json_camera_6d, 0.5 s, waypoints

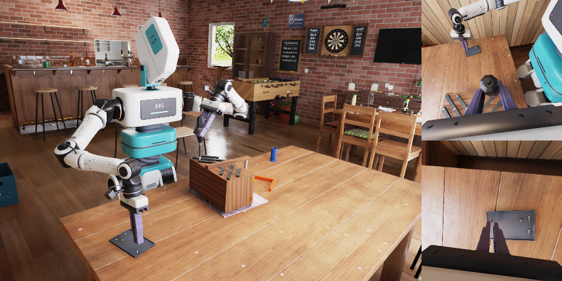R -258 352 1035, 8 98 16, -65 -7 75, 9. L -56 -36 1372, -46 88 -12, -65 -25 72, 34. Base. Camera 1457, 4 -95 -30
{"right": {"position": [-0.258, 0.352, 1.035], "rotation": [-0.752, 0.162, -0.639, -0.654, -0.071, 0.753], "gripper": 0.009}, "left": {"position": [-0.056, -0.036, 1.372], "rotation": [-0.600, -0.409, -0.688, -0.653, -0.246, 0.716], "gripper": 0.034}, "base": [0.000, 0.000, 0.000]}

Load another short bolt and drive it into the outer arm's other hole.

{"right": {"position": [-0.256, 0.364, 1.037], "rotation": [-0.656, 0.202, -0.727, -0.750, -0.069, 0.657], "gripper": 0.010}, "left": {"position": [-0.056, -0.032, 1.371], "rotation": [-0.596, -0.410, -0.690, -0.659, -0.242, 0.712], "gripper": 0.024}, "base": [0.000, 0.000, 0.000]}
